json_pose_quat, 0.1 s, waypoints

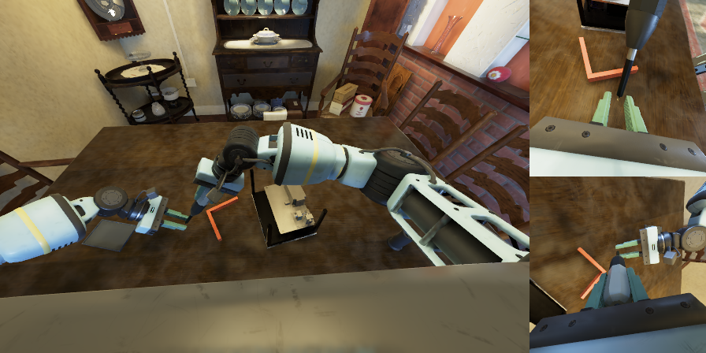R 426 142 218, -1 57 -82, 0 82 57, 33. L 427 256 71, 0 -71 -70, -100 0 0, 24. Base. Camera 142 -5 632, 64 -4 -77, -6 -100 0
{"right": {"position": [0.426, 0.142, 0.218], "rotation": [0.004, 0.000, -0.954, -0.298], "gripper": 0.033}, "left": {"position": [0.427, 0.256, 0.071], "rotation": [0.272, 0.652, -0.654, 0.271], "gripper": 0.024}, "base": [0.000, 0.000, 0.000]}

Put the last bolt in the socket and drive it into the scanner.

{"right": {"position": [0.425, 0.139, 0.222], "gripper": 0.023}, "left": {"position": [0.426, 0.259, 0.068], "rotation": [0.272, 0.657, -0.651, 0.267]}}
